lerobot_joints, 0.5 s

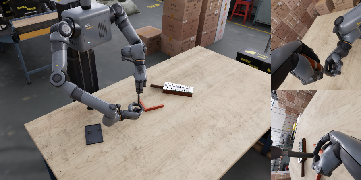R joints 26 38 -38 68 135 -54 14, 549 -74 92, -32 94 8, 82 32 -47, 0, tips 17 39 107, 24 52 109, 6 44 66, -13 41 59. L joints 38 13 -43 102 26 -82 21, 552 -81 216, -1 2 -100, -76 66 2, 21, tips 16 -25 123, 25 -63 124, 6 -63 125, -14 -43 56. Torso joints 703. Base. Camera 1245 -891 991, -53 60 -59, 75 66 -1
{"right_j1.pos": 26.4, "right_j2.pos": 37.8, "right_j3.pos": -38.1, "right_j4.pos": 67.9, "right_j5.pos": 135.2, "right_j6.pos": -53.6, "right_j7.pos": 14.0, "right_grip.pos": 0, "right_thumb_x.pos": 17.3, "right_thumb_y.pos": 39.4, "right_thumb_z.pos": 107.4, "right_index_x.pos": 24.4, "right_index_y.pos": 52.2, "right_index_z.pos": 109.1, "right_middle_x.pos": 5.6, "right_middle_y.pos": 43.9, "right_middle_z.pos": 65.9, "right_ring_x.pos": -13.4, "right_ring_y.pos": 41.4, "right_ring_z.pos": 59.2, "left_j1.pos": 38.3, "left_j2.pos": 12.7, "left_j3.pos": -43.4, "left_j4.pos": 102.0, "left_j5.pos": 25.8, "left_j6.pos": -81.6, "left_j7.pos": 20.9, "left_grip.pos": 22, "left_thumb_x.pos": 16.5, "left_thumb_y.pos": -25.1, "left_thumb_z.pos": 123.5, "left_index_x.pos": 24.9, "left_index_y.pos": -62.7, "left_index_z.pos": 124.2, "left_middle_x.pos": 5.6, "left_middle_y.pos": -63.2, "left_middle_z.pos": 124.7, "left_ring_x.pos": -13.5, "left_ring_y.pos": -42.6, "left_ring_z.pos": 56.2, "t1.pos": 702.6, "forward.pos": 0.0, "left.pos": 0.0, "turn_left.pos": 0.0}

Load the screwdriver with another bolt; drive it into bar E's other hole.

{"right_j1.pos": 26.4, "right_j2.pos": 37.1, "right_j3.pos": -37.9, "right_j4.pos": 66.5, "right_j5.pos": 135.0, "right_j6.pos": -54.2, "right_j7.pos": 13.3, "right_grip.pos": 0, "right_thumb_x.pos": 18.3, "right_thumb_y.pos": 43.3, "right_thumb_z.pos": 106.0, "right_index_x.pos": 24.4, "right_index_y.pos": 49.2, "right_index_z.pos": 107.1, "right_middle_x.pos": 5.6, "right_middle_y.pos": 43.9, "right_middle_z.pos": 65.8, "right_ring_x.pos": -13.4, "right_ring_y.pos": 42.4, "right_ring_z.pos": 58.2, "left_j1.pos": 38.3, "left_j2.pos": 12.8, "left_j3.pos": -43.4, "left_j4.pos": 102.2, "left_j5.pos": 25.7, "left_j6.pos": -81.6, "left_j7.pos": 20.9, "left_grip.pos": 7, "left_thumb_x.pos": 20.8, "left_thumb_y.pos": -58.0, "left_thumb_z.pos": 111.0, "left_index_x.pos": 24.0, "left_index_y.pos": -48.4, "left_index_z.pos": 118.8, "left_middle_x.pos": 5.6, "left_middle_y.pos": -45.2, "left_middle_z.pos": 115.8, "left_ring_x.pos": -13.4, "left_ring_y.pos": -42.7, "left_ring_z.pos": 56.2, "t1.pos": 702.7, "forward.pos": 0.0, "left.pos": 0.0, "turn_left.pos": 0.0}
